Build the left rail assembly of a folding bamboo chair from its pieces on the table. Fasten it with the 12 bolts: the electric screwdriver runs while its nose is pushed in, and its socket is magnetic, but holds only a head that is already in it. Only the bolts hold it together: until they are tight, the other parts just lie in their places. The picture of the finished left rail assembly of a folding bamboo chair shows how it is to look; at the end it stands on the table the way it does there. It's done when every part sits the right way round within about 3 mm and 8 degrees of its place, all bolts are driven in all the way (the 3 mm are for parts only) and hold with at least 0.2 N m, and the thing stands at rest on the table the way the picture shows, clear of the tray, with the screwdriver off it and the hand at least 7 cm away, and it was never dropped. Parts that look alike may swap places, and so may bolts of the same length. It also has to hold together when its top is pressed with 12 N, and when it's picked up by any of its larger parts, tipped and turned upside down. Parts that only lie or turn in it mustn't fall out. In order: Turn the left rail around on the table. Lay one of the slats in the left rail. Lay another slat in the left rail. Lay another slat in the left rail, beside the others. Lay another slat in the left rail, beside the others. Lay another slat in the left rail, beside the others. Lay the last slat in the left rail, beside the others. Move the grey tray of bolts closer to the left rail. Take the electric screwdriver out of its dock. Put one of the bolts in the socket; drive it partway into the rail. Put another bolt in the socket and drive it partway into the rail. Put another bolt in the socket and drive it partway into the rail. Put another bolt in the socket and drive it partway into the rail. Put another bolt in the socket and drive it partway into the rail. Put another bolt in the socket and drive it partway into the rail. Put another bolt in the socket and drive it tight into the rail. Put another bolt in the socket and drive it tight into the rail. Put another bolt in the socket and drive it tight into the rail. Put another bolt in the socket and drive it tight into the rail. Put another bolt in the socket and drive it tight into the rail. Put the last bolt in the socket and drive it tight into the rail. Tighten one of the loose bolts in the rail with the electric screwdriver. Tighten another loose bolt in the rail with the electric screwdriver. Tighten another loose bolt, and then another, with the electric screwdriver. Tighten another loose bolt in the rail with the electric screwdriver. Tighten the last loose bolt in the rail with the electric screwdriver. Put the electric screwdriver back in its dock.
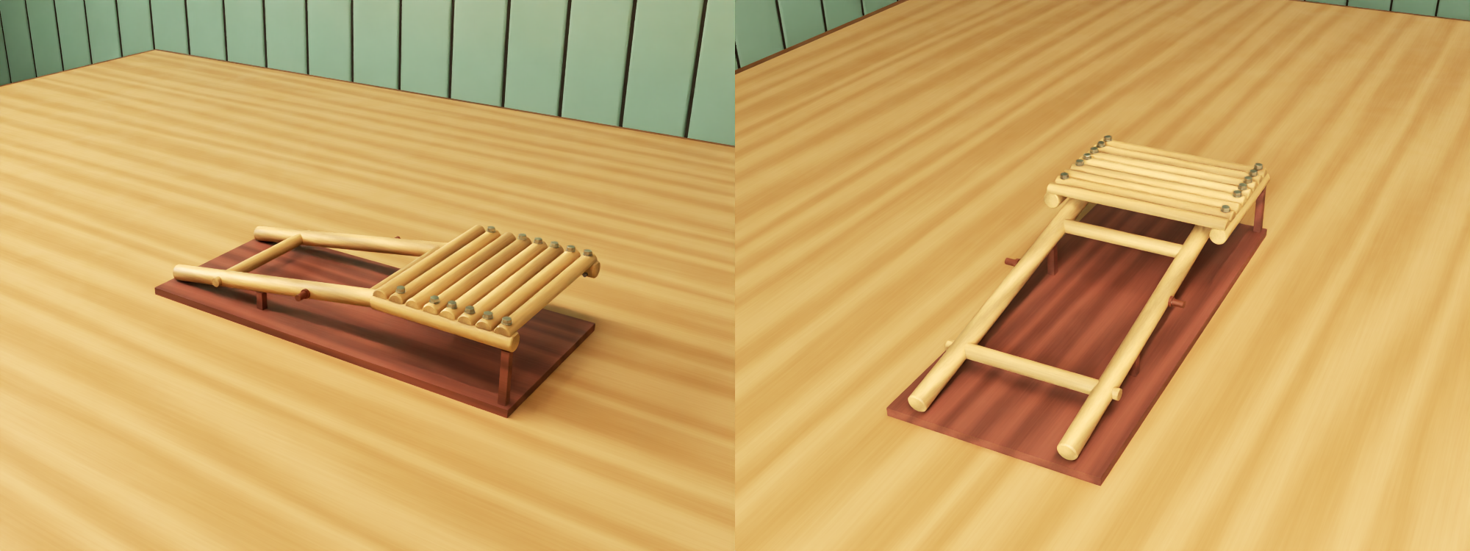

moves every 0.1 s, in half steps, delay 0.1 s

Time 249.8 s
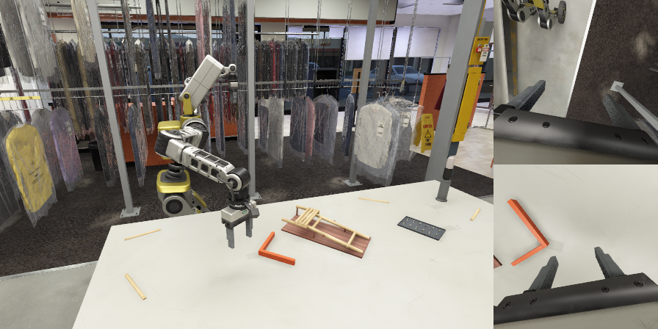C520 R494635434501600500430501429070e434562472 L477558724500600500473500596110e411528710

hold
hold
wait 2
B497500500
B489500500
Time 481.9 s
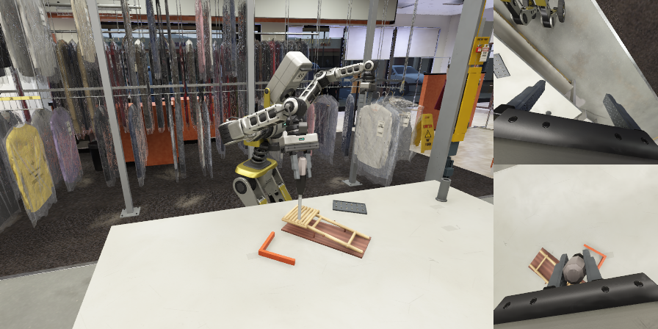C520 R538582440509593463403500478028e486560502 L672558641499600501568500573110e619521691

R502498502 L500500504 B500500420
R506498500 B500500421
R508498500 L500500506 B500500424
R512498498500498500500 L502500510498498500500 B500500427
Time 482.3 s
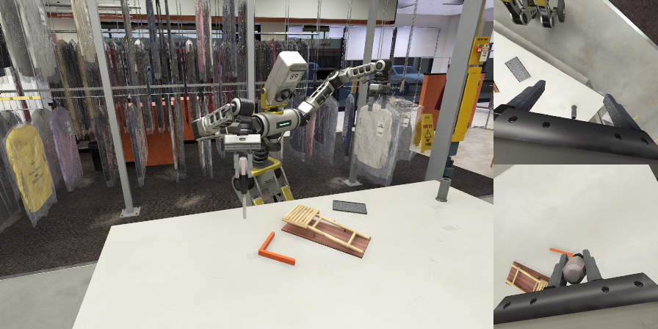C520 R488582445498593462400500505028e451560521 L671557602500600501586500552110e635521661

R516498498500496500500 L502500514498496500500 B500500430
R518498496 L504500514 B500500434
R518498494500498500500 L504500516500498500500 B500500439
R522498492500496500500 L506500518500496500500 B500500443
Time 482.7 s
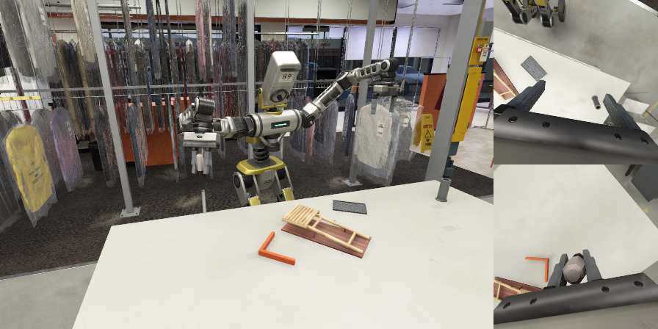C520 R456583456492593463403501523028e434559538 L665557577500600500594500535110e641522642

R524496490500496500500 L506500520500496500500 B500500448
R524496488500496500500 L508502520500496500500 B500500453
R526498488500496500500e512486492 L510502520500494500500 B500500459
R528498486500494500500 L510500522500494500500 B500500465
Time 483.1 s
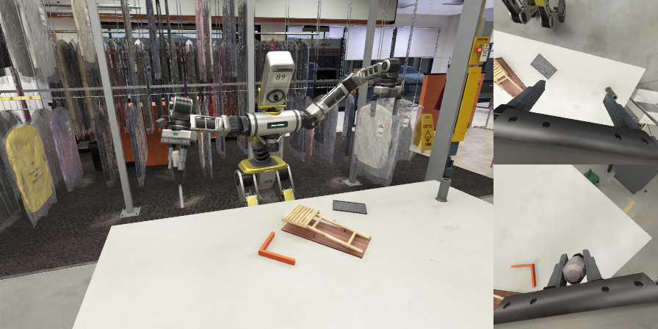C520 R438582465488593465406501533028e426557548 L659558563500600500597500525110e643523632

R530498484500494500500 L512498524500496500500 B500500471
R530498482500494500500 L512500524500496500500 B500500478
R530498482500496500500 L514502524500494500500 B500500484
R532498482500494500500 L514500526500494500500 B500500491
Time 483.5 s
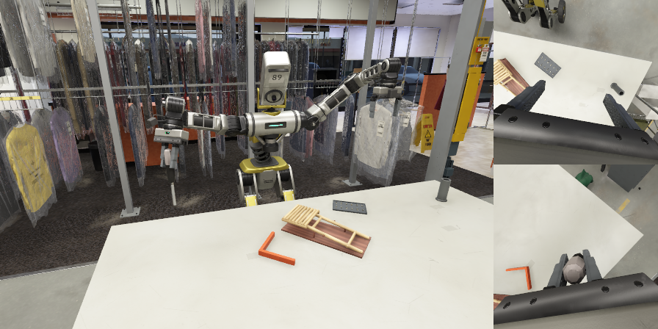C520 R432582469487593465407501537028e423555555 L657558558500600500598500521110e645525625

R532498480498494500500 L514500526500494500500
R528498482500496500500 L512500524500494500500
R522498488500496500500 L510500518
R512498494 L504500510500498500500
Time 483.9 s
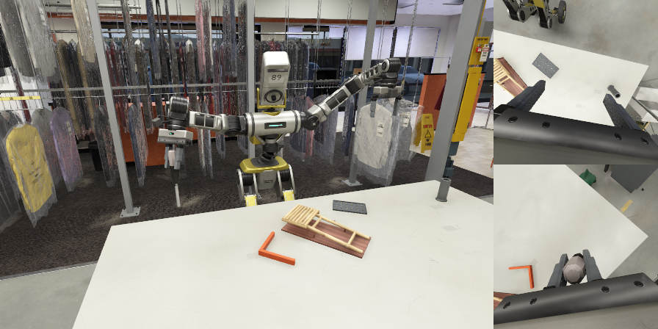C520 R437582466488593465406501534028e425553552 L659558562500600500597500524110e646527628

hold
hold
R502498500 L502500502
hold
hold
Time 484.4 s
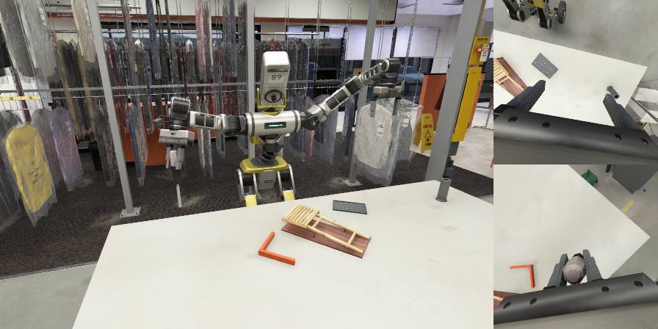C520 R438582465488593464406501534028e426553552 L659558563500600500597500525110e647527629

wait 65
L500502500
L502508498
L506514494498498500500
L508522492496498498500
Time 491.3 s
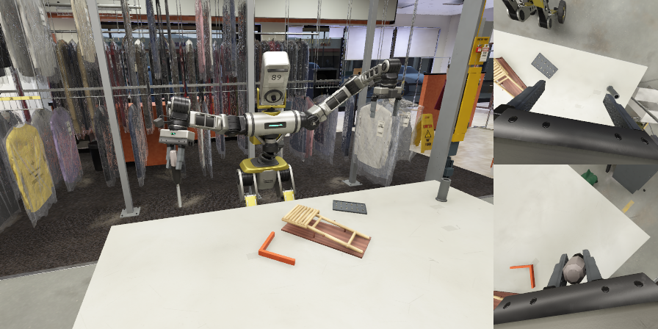C520 R438582465488593464406501534028e426553552 L660559562500600500597500525110e647528629

L508530488494498498500
L508536484492496498500
L508542482490496498500
L508546478488496496500e510518510
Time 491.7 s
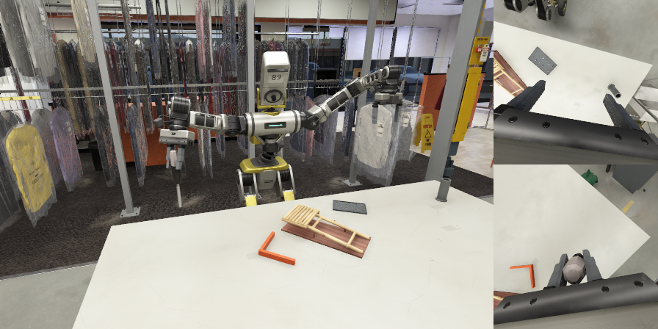C520 R438582465488593464406501534028e426553552 L661566559502600495596499527110e649530630

L508548472486496496500
L506546468482496496500
L506544462478494494500
L504540456474494492500e510518510
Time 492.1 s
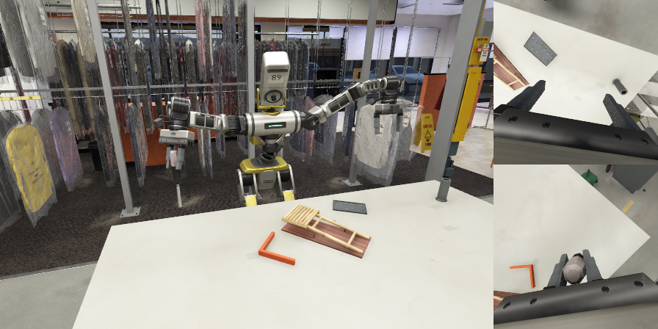C520 R438582465488593464406501534028e426553552 L663576553506598483595500531110e652535632

L500534452472494492500
L496526446468496494500
L492518442464498494500
L484512438460500496500e510522508
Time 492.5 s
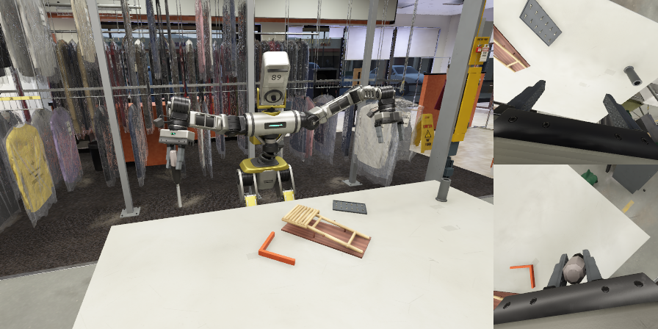C520 R438582465488593464406501534028e426553552 L662584539513590459594502534110e655541634

L472504436456502498500
L458496438454506502500e510524510
L444488442452510506500
L430482446450516510500e510530508
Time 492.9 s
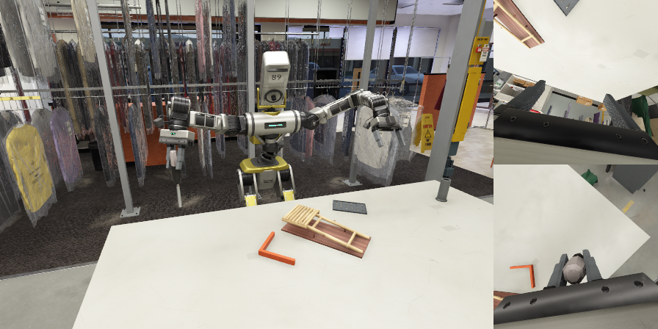C520 R438582465488593464406501534028e426553552 L655584527511574434595512529110e656545635

L414474454450522514500e508528508
L404462466448526518500e508532508
L402446476446530516500e510536510
L414432488442534508500e510542510
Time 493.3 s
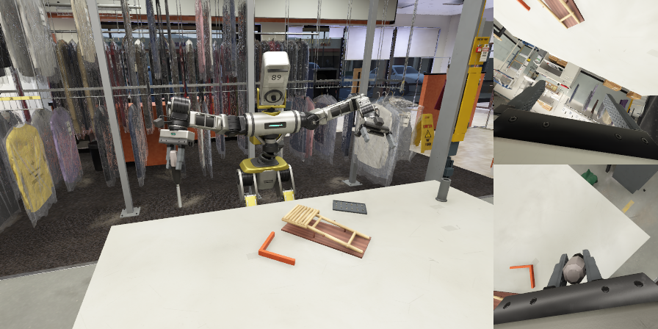C520 R438582465488593464406501534028e426553552 L636577518491543410596529504110e658551637

L438420498436534494500e510546512
L466418506434530478500
L484426512436526464500
L488438516438522456500e504544504
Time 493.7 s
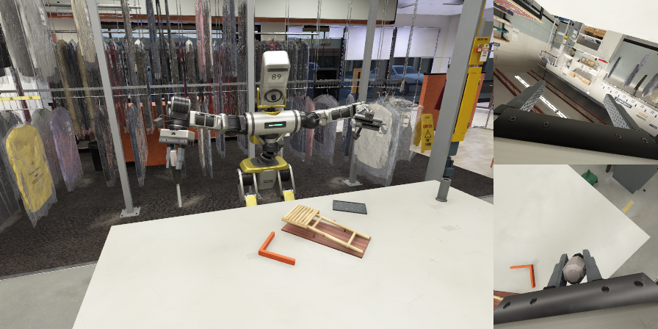C520 R438582466488593464406501534028e426552552 L624558518467496406594506467110e661563640

L480452522442520454500
L468470528446522452500e506548492
L458486530448524448500e506548484
L450508530452526446500e504546478
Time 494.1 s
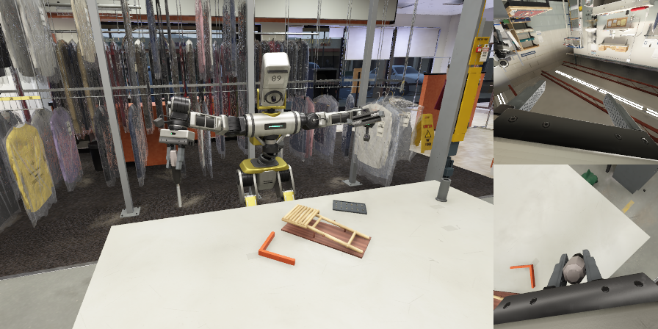C520 R438582466488593464406501534028e426553552 L617551524445476420580456459110e662573638

L442526530456530444500e502540472
Re502506498 L438542530460532444500
L438556530462532442500e502530466
L442570528466532440500
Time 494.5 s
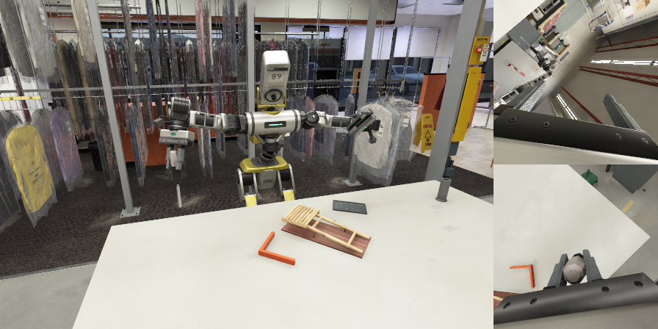C520 R438583465488593464406501534028e426553552 L603560530419484443541416465110e662582631

L448576526470532440500
L458590522474534440500e498514458
L468594518476534440500
L478596514480532438500e496506456
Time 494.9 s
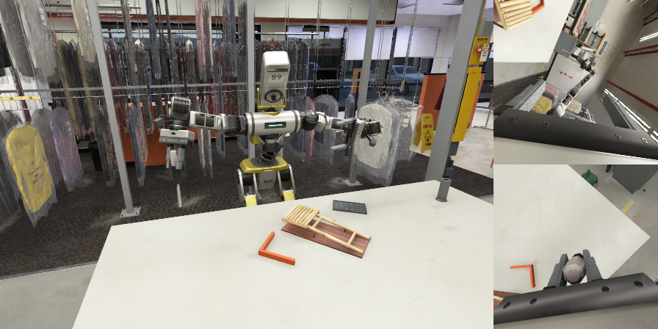C520 R438582465488593464406501534028e426553552 L594576534407511464497402478110e662584624

L492596510484532438500
L506592508486530440500e496496456
L516586504490528442500
L528576500492526442500
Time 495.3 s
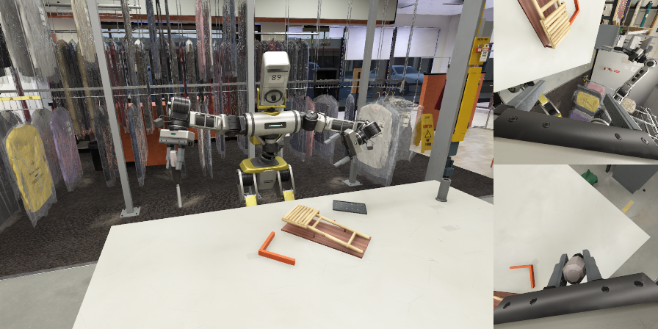C520 R438583465488593464406501534028e426553552 L594597536415550482450414496110e661585615

L536568496494524444500e492486460
L542560494496522446500
L546548492496520448500
L550538490498518452500e494484470
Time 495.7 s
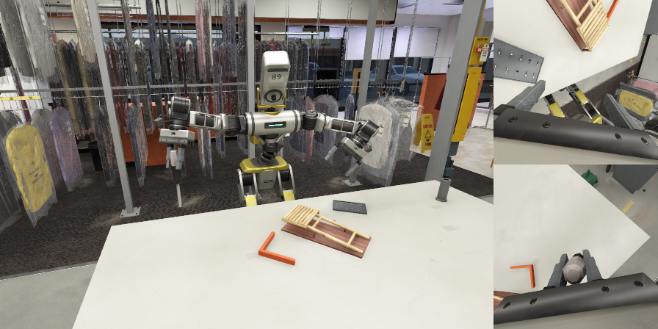C520 R438582466488593464406501534028e426553552 L603613535445583494417446513110e659583604

L552528490498514454500
L550518490500512458500
L548512490500510462500
L544506490500508466500
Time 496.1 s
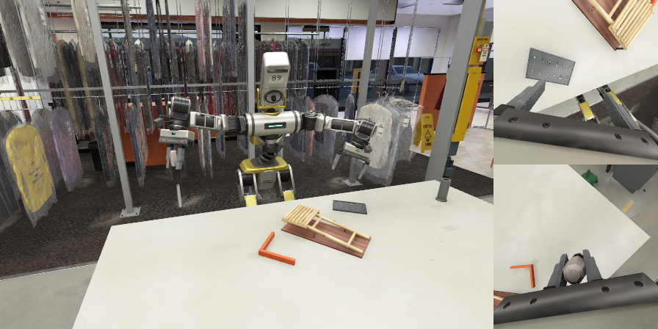C520 R438582466488593464406501534028e426553552 L613617533471596498406472521110e658580600

L540502492500506470500e494482484
L534500492500504474500
L528498494500504478500
L522496496502502484500
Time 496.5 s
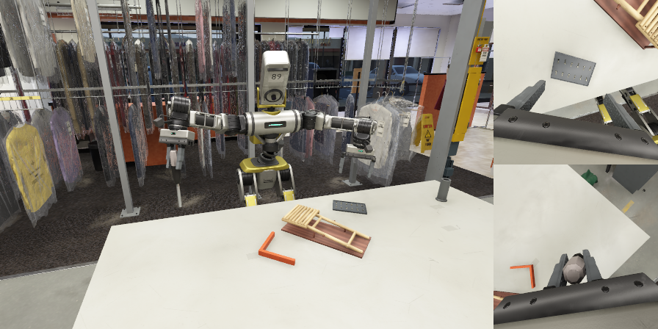C520 R438582466488593464406501534028e426552552 L622618531493600499404493525110e657577596

L516496496500502488500
L508498498
L504498500500500498500
hold
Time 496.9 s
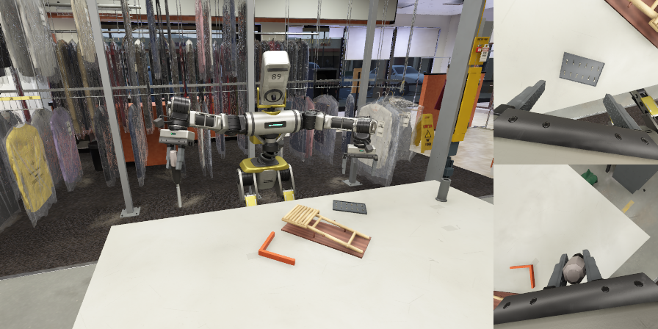C520 R438582466488593464406501534028e426553552 L625617531500600499404500527110e656576595

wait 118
L500502500500500500460
L498508500500500500460
L498516500500502500460
L498528498500504500460
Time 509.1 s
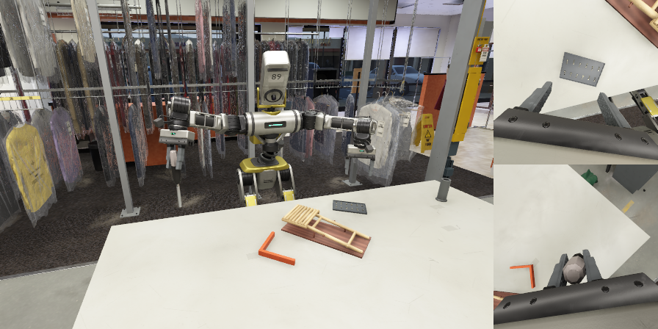C520 R438582465488593464406501534028e426552552 L625617531500600500404500526072e656576594

L498542496500504500460
L496554494500506500472
L494560492500508500500
L492564492500506500500
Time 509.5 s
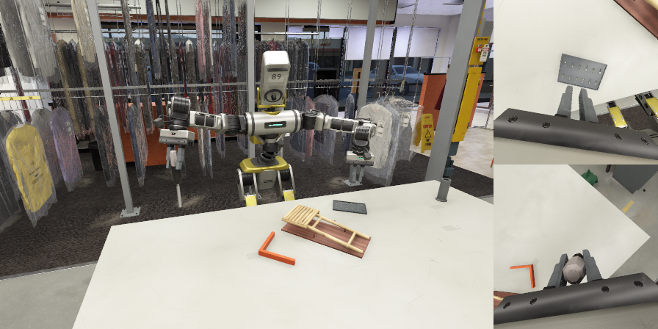C520 R438582465488593464406501534028e426552552 L624628530500600500405500531008e655581594

L492566492500506500500
L494560494500506500500
L496550496500506500500
L496534496
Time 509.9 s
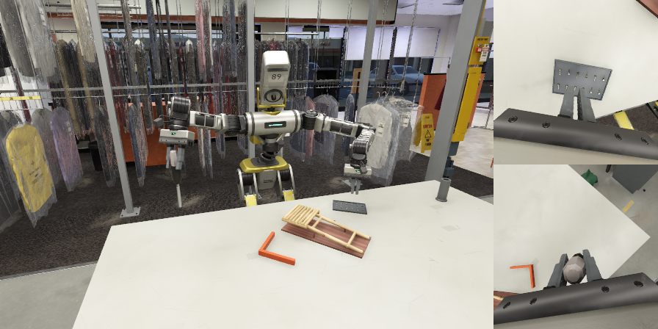C520 R438582465488593464406501534028e426552552 L622641528500600500406500535008e654585593

L496520498498502500500
L498510500
hold
L500500500
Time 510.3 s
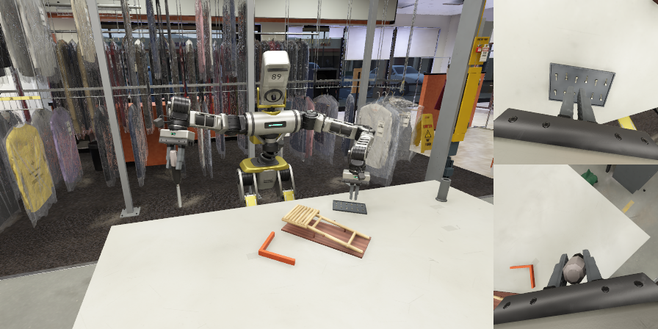C520 R438582465488593464406501534028e426552552 L621646528500600500407500537008e653587592

L500500500
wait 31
L500502500
L500508502
L500518502
L500526500
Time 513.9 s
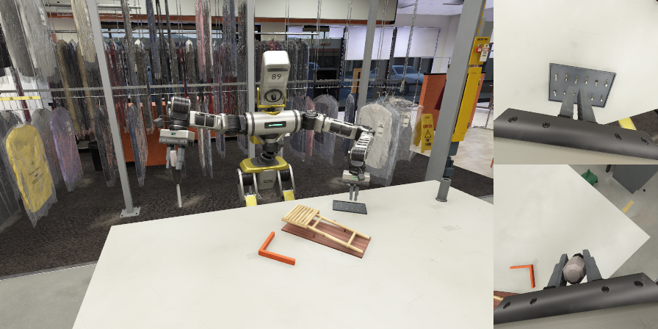C520 R438582465488593464406501534028e426552552 L621647528500600500407500537008e653587592

L500530500
L500532500
L500530500
L500522500
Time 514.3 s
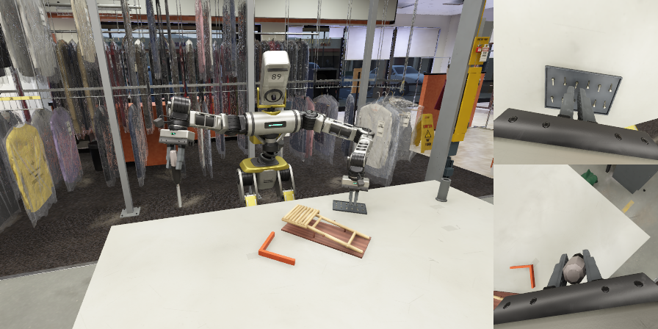C520 R438582465488593464406501534028e426552552 L621655528500600500407500537008e653590592

L500512500e500498496
hold
L500500500
hold
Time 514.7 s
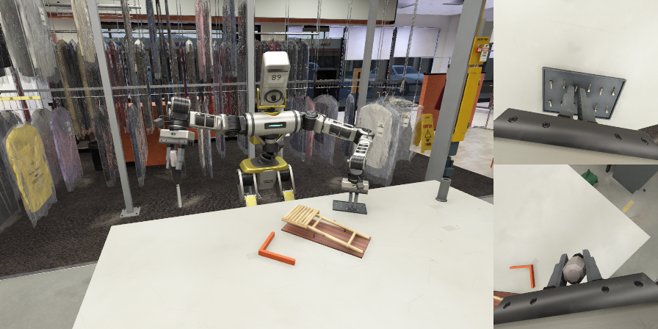C520 R438582465488593464406501534028e426553552 L621656528500600500407500537008e653590592

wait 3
L500502500
L500504500
L500506502
L500508502
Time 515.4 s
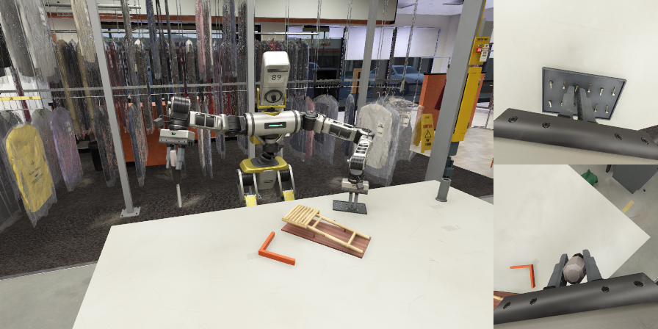C520 R438582465488593464406501534028e426553552 L621657528500600500407500537008e653590592

L500510502
L500508500
L500500500
hold
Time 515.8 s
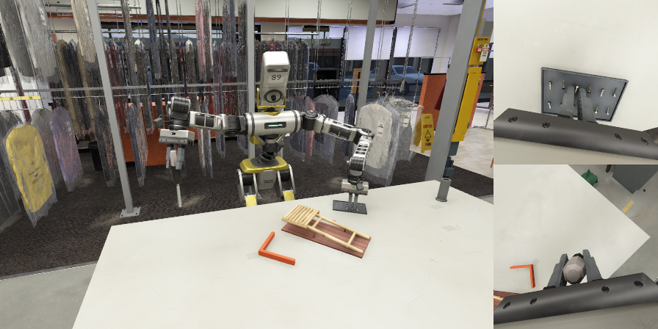C520 R438582466488593464406501534028e426553552 L621658528500600500407500537008e652591592

hold
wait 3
L500500500500500500497
hold
L500500502500500498497
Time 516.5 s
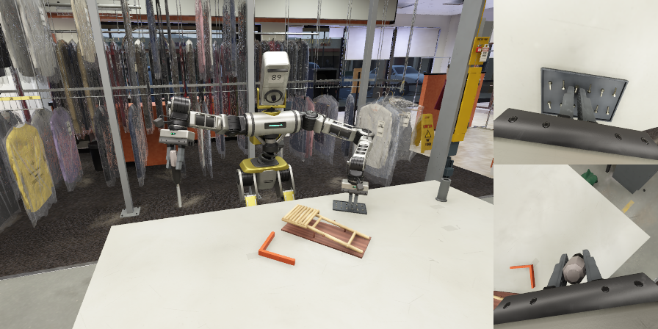C520 R438582466488593464406501534028e426553552 L621658528500600500407500537002e652591592

hold
L500500500
hold
L500500500500500502504
hold
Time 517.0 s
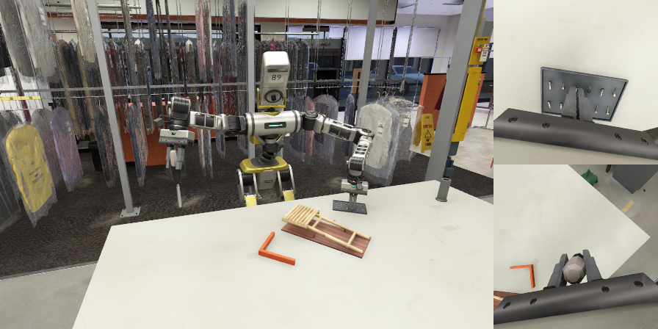C520 R438582466488593464406501534028e426553552 L621658528501600500407501537002e652591592

hold
hold
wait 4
R506498502500498500500 L500498500
R516498506500496500500 L502494500
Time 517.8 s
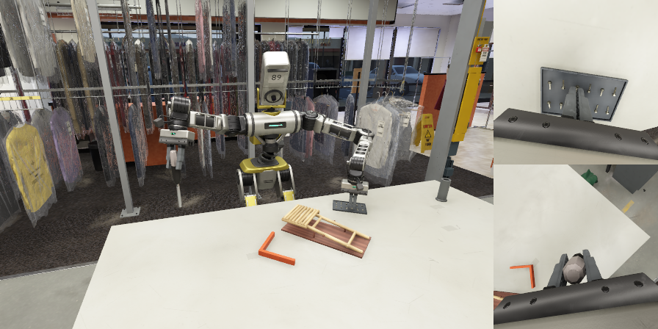C520 R438582466488593464406501533028e426553552 L621658528500600500407500537002e653591592

R532498510500492500500 L500486498500502502500
R552496516500486500500 L494478496498506506500
R570498522500480500500 L486474494494510516500
R584498528500476500500 L478472492490518526500
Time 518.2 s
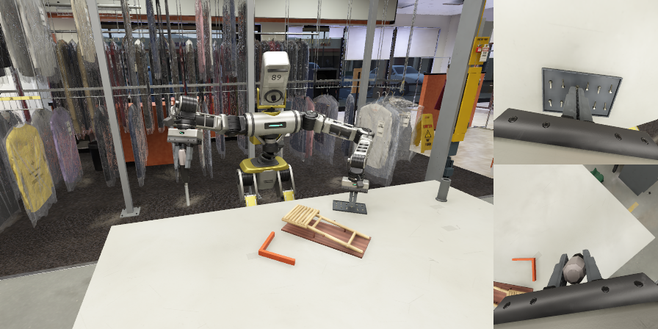C520 R447582468491593463403501526028e425553552 L620654527496600499408497540002e653590592

R592500530500474500500e504492498 L470472492486524536500
R596500528500472500500 L464474490482530544500
R596498528500472500500 L460474488478532548500
R596496528500472498500 L460472486472532548500
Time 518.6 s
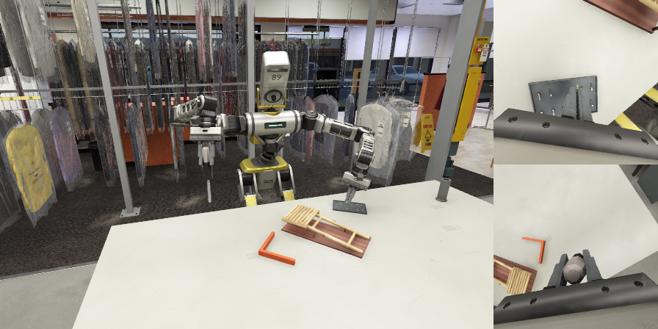C520 R470582476499592462400500503028e427552551 L612648525462592490425476561002e656590599

R596494530500472498500e520484486 L458470488468530548500
R598494532500472500500 L458472490466528548500
R598496532500472500500 L456472488464528548500
R598500530500472500500 L452472486462526546500
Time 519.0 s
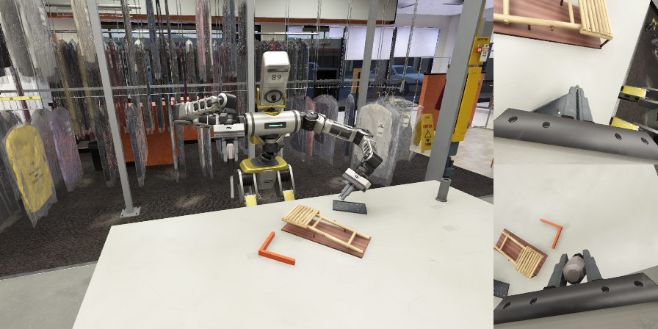C520 R489582482507592462401501484028e431549548 L604642522433572482447472580002e656594603

R598500528500472500500e538480476 L446470484460522546500
R598498530500472500500 L440470482458518546500
R596498530500474500500 L440472480458514542500
R596500530500474498500 L442476482462510536500
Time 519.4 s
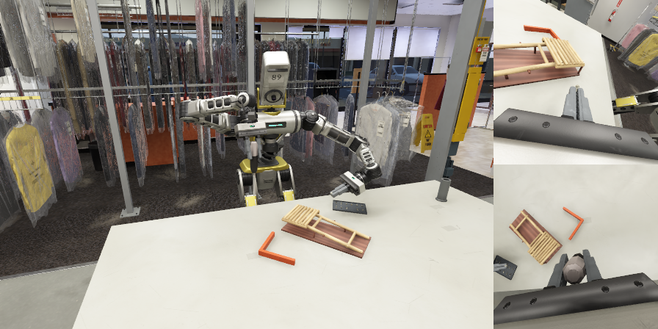C520 R511582489514592464407500463028e439546543 L592635518410537477470485594002e652604602

R596498530500472498500e552484478 L452480486470508528500
R596498532500472500500 L468484492480504520500
R592498532500476500500 L482490496488502512500
R586500530500482500500
